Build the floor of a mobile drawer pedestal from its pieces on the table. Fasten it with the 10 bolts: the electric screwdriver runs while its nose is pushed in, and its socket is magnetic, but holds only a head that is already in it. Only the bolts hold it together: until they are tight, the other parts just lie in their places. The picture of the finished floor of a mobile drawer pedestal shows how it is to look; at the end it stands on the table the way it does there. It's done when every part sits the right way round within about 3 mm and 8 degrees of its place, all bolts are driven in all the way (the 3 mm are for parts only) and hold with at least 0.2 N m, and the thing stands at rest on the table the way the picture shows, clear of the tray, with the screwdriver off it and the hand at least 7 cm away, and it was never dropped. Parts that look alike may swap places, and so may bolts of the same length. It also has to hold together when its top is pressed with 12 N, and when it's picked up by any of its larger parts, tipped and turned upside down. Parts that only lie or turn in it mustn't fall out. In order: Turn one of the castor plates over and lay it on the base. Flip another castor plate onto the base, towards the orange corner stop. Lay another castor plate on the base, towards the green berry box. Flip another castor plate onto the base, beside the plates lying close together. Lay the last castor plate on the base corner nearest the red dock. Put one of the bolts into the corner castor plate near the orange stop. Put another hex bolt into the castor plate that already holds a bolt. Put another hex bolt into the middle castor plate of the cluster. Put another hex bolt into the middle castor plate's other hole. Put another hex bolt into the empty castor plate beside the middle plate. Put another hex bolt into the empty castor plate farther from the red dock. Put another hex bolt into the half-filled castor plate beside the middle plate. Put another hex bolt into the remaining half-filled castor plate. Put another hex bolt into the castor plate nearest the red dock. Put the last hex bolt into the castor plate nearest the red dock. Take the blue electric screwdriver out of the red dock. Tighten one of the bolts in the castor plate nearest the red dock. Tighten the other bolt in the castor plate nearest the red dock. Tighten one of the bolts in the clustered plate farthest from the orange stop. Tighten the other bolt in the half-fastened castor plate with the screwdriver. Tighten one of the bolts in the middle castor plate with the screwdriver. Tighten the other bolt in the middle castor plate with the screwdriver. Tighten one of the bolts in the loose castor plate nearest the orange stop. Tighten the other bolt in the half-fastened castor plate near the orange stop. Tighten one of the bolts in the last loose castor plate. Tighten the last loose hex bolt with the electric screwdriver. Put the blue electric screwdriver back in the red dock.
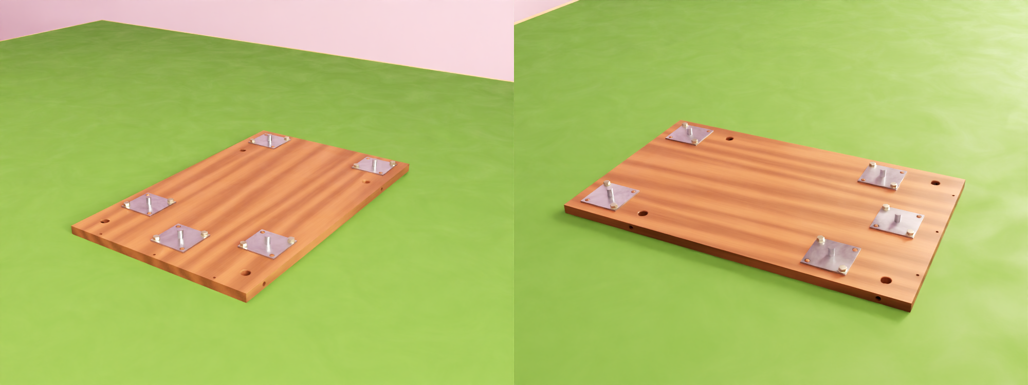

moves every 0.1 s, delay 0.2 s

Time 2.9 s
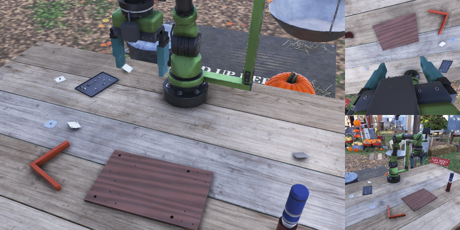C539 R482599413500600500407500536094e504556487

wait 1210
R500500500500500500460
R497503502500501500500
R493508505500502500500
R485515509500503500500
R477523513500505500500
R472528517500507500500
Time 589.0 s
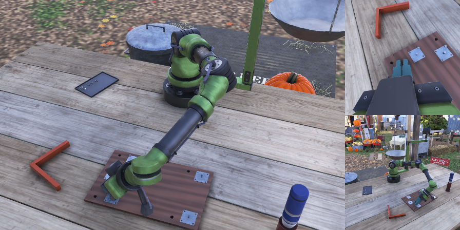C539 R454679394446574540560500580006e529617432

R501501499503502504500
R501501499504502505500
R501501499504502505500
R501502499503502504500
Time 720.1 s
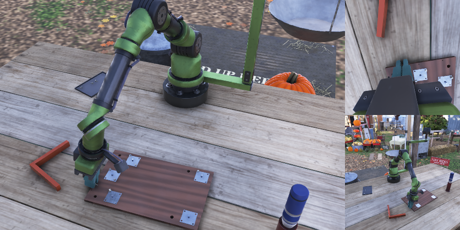C539 R442682399480598506531500595007e485582452

hold
hold
hold
hold
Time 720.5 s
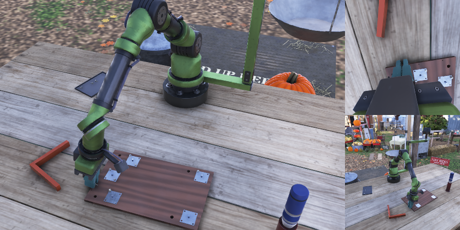C539 R442682399480598506531500595007e485582452

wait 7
R500499500
R500493500
R500487500
R499488500
R498493499500499500500
R498501500
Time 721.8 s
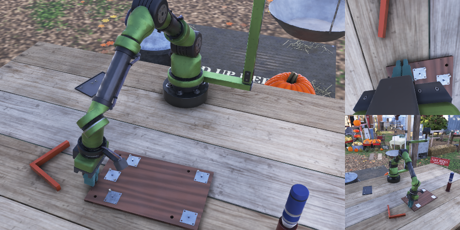C539 R442679400480598506531500595007e486580453

R499507500
R500507500
hold
hold
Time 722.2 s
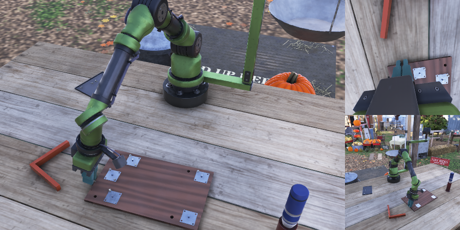C539 R441679399480598506530500595007e485580453

hold
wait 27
R500502500500501500500
R500504501500502500500
R500506502
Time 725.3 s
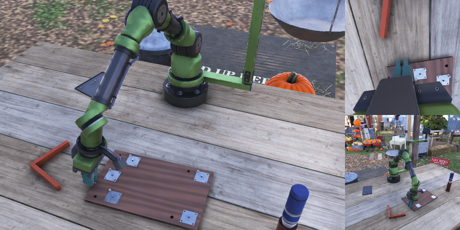C539 R441680399480598506530500595007e485581453

R500505502
R500503501500501500510
hold
hold
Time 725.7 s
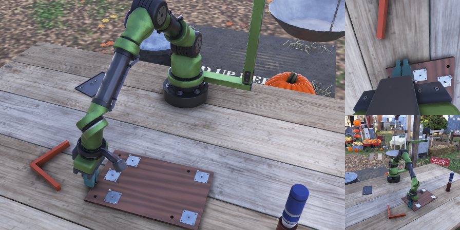C539 R441682400480598506532501595007e485581452

hold
hold
hold
R500499500500499499500
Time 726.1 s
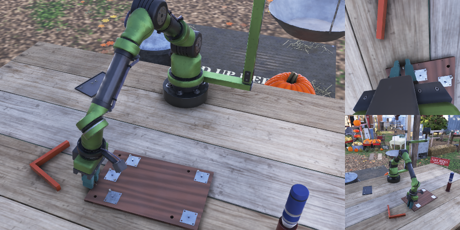C539 R441682400480598506533500595017e485582452

R499497500499499497500
R499497500497500491500
R500500500495500483500
R500503500492500477500
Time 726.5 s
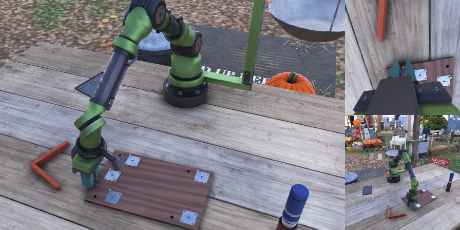C539 R441681400484599505532500595017e484581453

R500503499491499473500
R500502499491499474500
R500502499493500479500
R500501499495500485500
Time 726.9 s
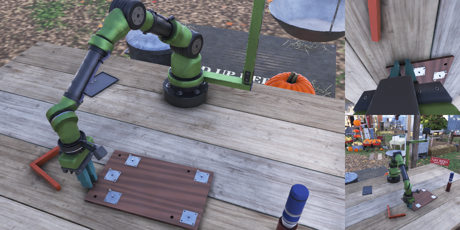C539 R441682400518598494531500595017e471585458

R500501499496500490500
R501501500498500494500
hold
hold
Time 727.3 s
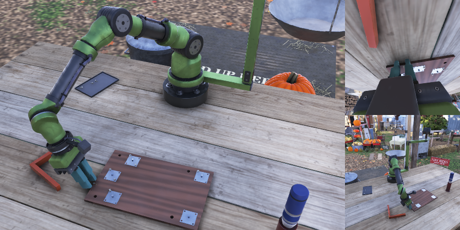C539 R441682399537592487531500595017e461592461

R499500500
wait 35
R501501501499500499500
R502502501499501498500
R501502500
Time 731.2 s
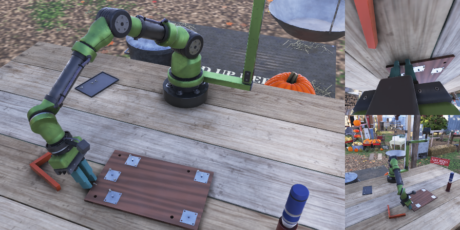C539 R441682399538592488531500595017e460592461

R501502499
hold
hold
hold
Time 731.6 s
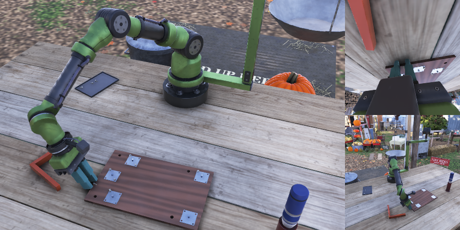C539 R442683400539591487532500595017e460593462

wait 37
R500500501500500500491
hold
R500500500
hold
hold
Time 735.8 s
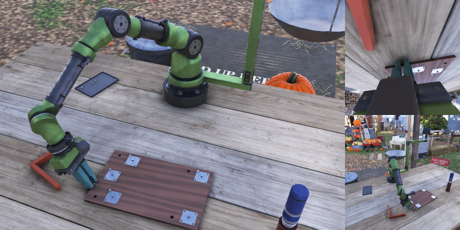C539 R442683400539591487532500595006e460593462

hold
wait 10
R500497500
R501493500
R504489497502500506500
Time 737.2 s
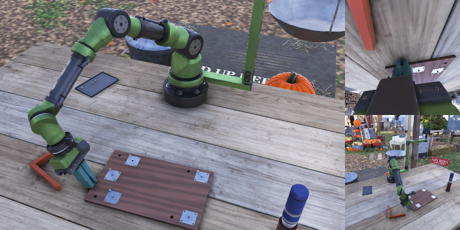C539 R442683400539591487532500595007e460593462

R509486492505501514500
R514488488508502522500
R517492485510502528500
R519495483512502531500
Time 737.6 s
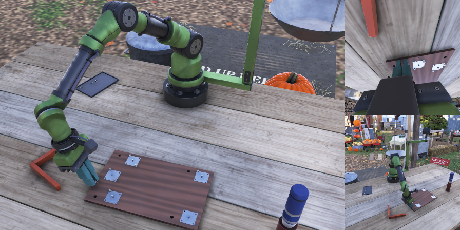C539 R444678397527596491533500594007e465588461

R520495482512502532500
R519496483512502531500e553506473
R518497484511502530500
R515498485510502526500
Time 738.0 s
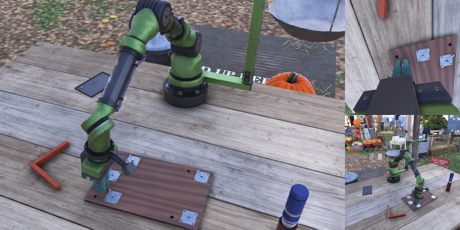C539 R453676390482598507535500594007e488582450

R512501487508501521500
R507504492505501513500
R503507497502500506500
R500507500
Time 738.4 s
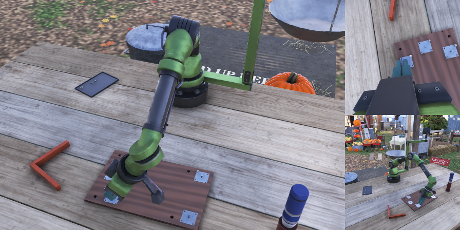C539 R458676385451585520538500593007e506590440

hold
R500501500
hold
hold
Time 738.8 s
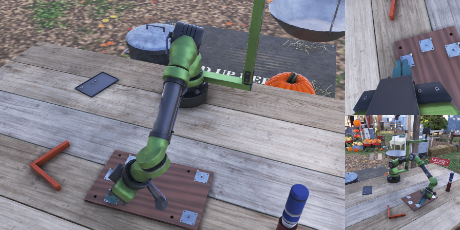C539 R459678384448583521538500593007e508594438

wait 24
R500501500
R500502501
R499503501501501501500
R499502500501501503500
R500501500501501503500
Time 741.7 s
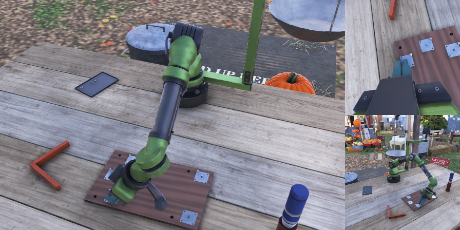C539 R459678385448583521538500593007e508594438

R501501499501501503500
R500501499501501503500
R500501500502501503500
R500501501502501503500
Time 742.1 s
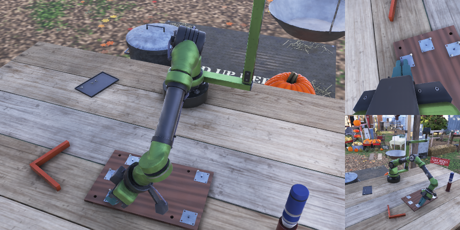C539 R458679384445580523539501592007e509596437

R499501501501501503500
R499501501501501502500
R500501500501502502500
R500501500501502503500
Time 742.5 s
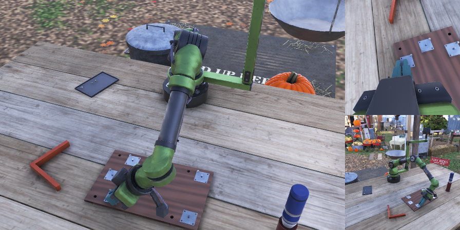C539 R458679384442577526541500591007e511598436

R500500501501501503500
R500500500502501503500
R500500500502501504500
R500500500503502505500
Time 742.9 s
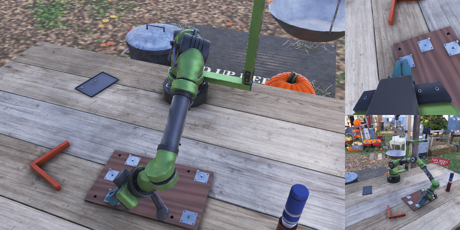C539 R458679385440575528543501591007e512600435

R501500499503503506500
R501501500503502506500
R501501500503502505500
R500500500502503504500
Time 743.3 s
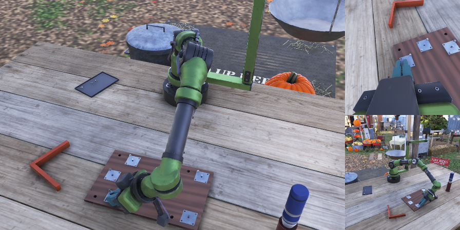C539 R459679384435569533546500589007e514605433

R500501500501503503500
R500501501501504502500
R501502501501504500500
R500502501500504500500
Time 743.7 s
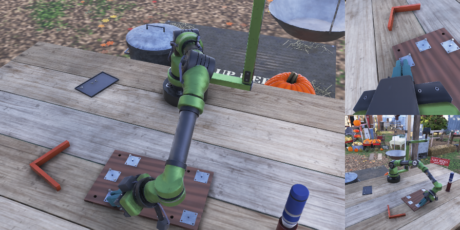C539 R459680384433564537549500587007e515610432

R500502501500503500506
R500502500500502500500
hold
hold
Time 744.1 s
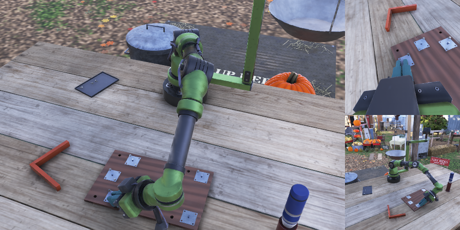C539 R459680385435564541553500585008e514613431

hold
hold
hold
hold
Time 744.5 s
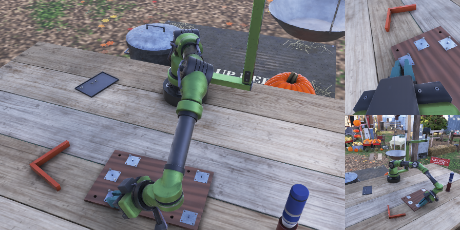C539 R459680385435564541554500584013e514614431

hold
hold
hold
hold
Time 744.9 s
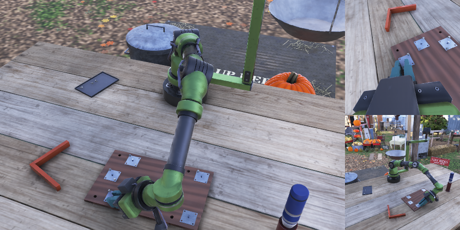C539 R459680385435564541554500584013e514614431

hold
hold
hold
hold
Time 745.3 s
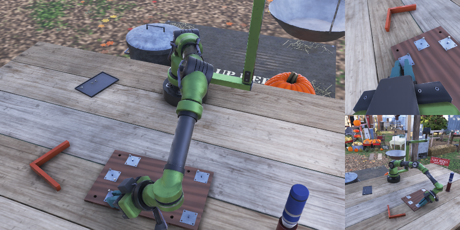C539 R459680385435564541554500584013e514614431

hold
hold
hold
hold
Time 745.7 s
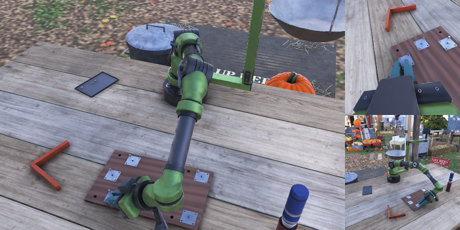C539 R459680385435564541554500584013e514614431

hold
hold
hold
hold
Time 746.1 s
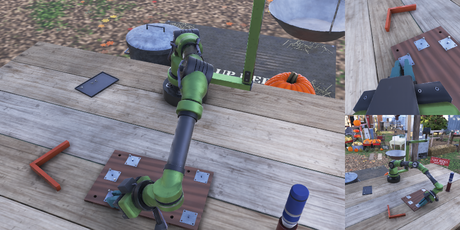C539 R459680385435564541554500584013e514614431

hold
hold
hold
hold
